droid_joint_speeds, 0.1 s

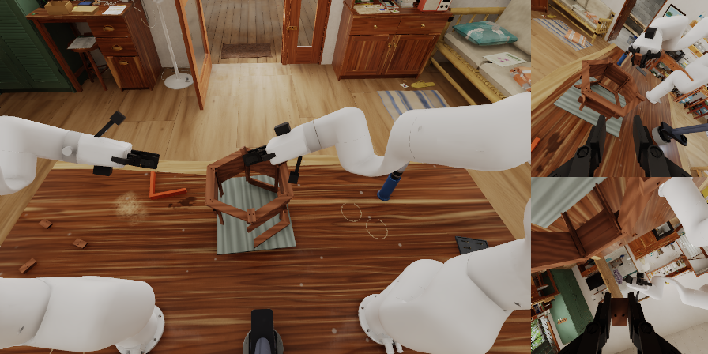R joints 40 -14 -14 139 81 54 91, 407 11 302, -1 92 -39, -87 19 45, 21. L joints 8 -18 -36 137 51 90 -91, 400 289 306, 7 -92 -38, -80 -28 52, 36. Camera -83 -3 804, 64 -2 -77, -4 -100 0

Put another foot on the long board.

[-0.03, -0.23, 0.12, 0.03, -1.02, -0.25, 0.83, 1.00, -0.28, 0.01, -0.17, -0.09, -0.62, -0.01, -0.05, 0.60]
